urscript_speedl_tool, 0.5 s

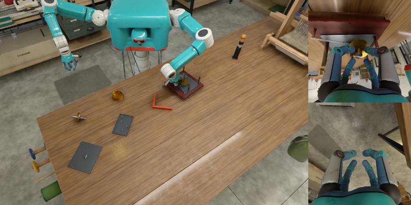R -572 956 1054, 1 100 0, -70 0 -71, 24, tips 0 -19 123, 19 0 123, 0 19 123, -19 0 123. L 157 980 969, 33 81 49, -94 33 9, 34, tips 0 24 123, 24 0 123, 0 -24 123, -24 0 123. Base. Camera 1845, 0 79 62, 100 0 0

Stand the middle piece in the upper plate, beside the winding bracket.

speedl(in_tool([0.000, 0.000, 0.000, 0.00, 0.00, 0.00]), a=5) # right
rq_move(206) # right
set_thumb([0.000, 0.000, 0.000]) # right
set_index([0.000, 0.000, 0.000]) # right
set_middle([0.000, 0.000, 0.000]) # right
set_ring([0.000, 0.000, 0.000]) # right
speedl(in_tool([0.000, -0.001, 0.011, 0.00, 0.00, 0.00]), a=5) # left
rq_move(187) # left
set_thumb([0.000, 0.000, 0.000]) # left
set_index([0.000, 0.000, 0.000]) # left
set_middle([0.000, 0.000, 0.000]) # left
set_ring([0.000, 0.000, 0.000]) # left
set_base([0.000, 0.000, 0.000])
